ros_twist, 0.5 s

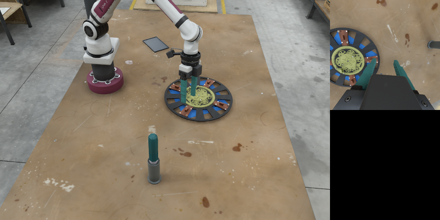R 399 -226 905, 3 -15 -99, -55 -83 11, 52. Camera 385 -996 1563, -7 72 -69, 100 10 0

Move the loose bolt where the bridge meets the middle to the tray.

twist: {linear: {x: 0.087, y: 0.201, z: -0.082}, angular: {x: 0.13, y: 0.10, z: 0.66}}
gripper: {position: 0.046}
